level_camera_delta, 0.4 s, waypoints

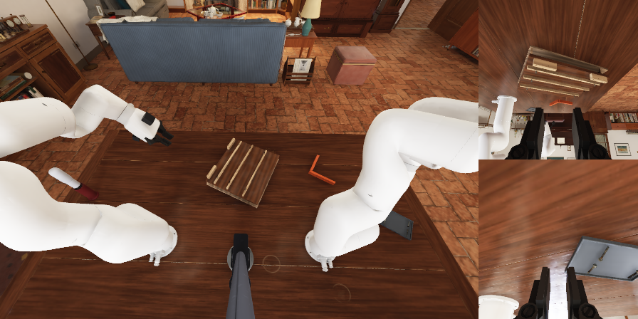R 627 715 336, -16 93 -34, 92 1 -39, 17. L -312 549 510, 64 77 -2, 3 0 100, 30. Camera 799, 0 81 59, 100 0 0

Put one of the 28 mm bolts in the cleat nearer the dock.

R548522439452523525500 L500500500500500500500
